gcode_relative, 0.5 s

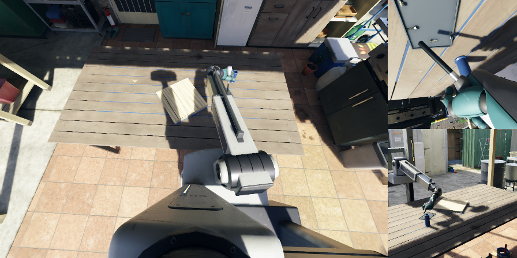R 720 -123 139, -5 -100 5, 66 -7 -75, 0, tips 36 64 102, 19 32 74, 5 29 74, -8 26 69, -19 27 70. Base. Camera 10 173 884, 36 1 -93, 3 -100 0

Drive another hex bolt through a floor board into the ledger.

G91 G1 X29.6 Y21.1 Z-23.8 A5.4 B11.6 C16.0 S0.0
